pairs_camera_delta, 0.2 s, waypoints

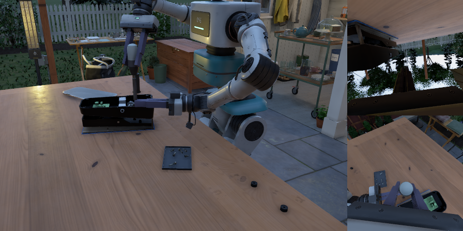R -147 -187 1025, -19 98 -9, -93 -14 35, 37. L -133 -47 1093, -100 -2 4, -4 38 -92, 2. Base. Camera 1282, 0 -92 -38

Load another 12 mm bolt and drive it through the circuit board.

R: position x=+1 y=+0 z=+0 rotation rx=+0.0 ry=+0.9 rz=+0.3 grip=-10 | L: position x=+0 y=-1 z=+0 rotation rx=+0.2 ry=+0.1 rz=-0.8 grip=+14 | base forward=+0 left=+0 turn_left=+0.0
